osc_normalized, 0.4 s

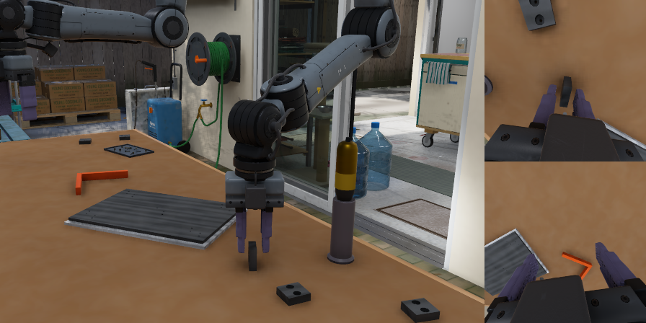R 446 -381 216, 0 0 -100, 0 -100 0, 94. L 363 210 43, 0 0 -100, 65 -76 0, 30. Base. Camera 1005 689 400, -76 -60 -26, -62 78 1

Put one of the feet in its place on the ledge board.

[0.000, 0.000, 0.000, 0.000, 0.000, 0.000, -1.00, 0.003, -0.003, -0.035, 0.000, 0.000, 0.000, 1.00, 0.000, 0.000, 0.000]
